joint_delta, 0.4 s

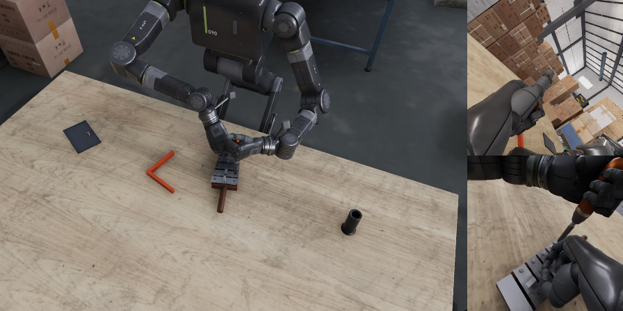R joints 75 9 -101 97 -133 45 -118, 373 160 53, -18 18 -97, 69 72 0, 0, tips 18 40 105, 20 50 107, 7 45 64, -10 42 57, -22 41 52. L joints 6 29 -1 101 124 -49 7, 446 162 218, -8 -98 16, -99 6 -11, 0, tips 69 -94 79, 22 -33 69, 5 -29 60, -12 -28 58, -29 -50 72. Torso joints 283. Base. Camera 1167 517 1083, -58 -25 -77, -40 91 1

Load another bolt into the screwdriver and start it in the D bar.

R492498496490494493498500t500502499i500497499m500500500r500500500l500500500 L498492499489501494488500t496498500i501498495m500496498r500497496l500500499 B500500500
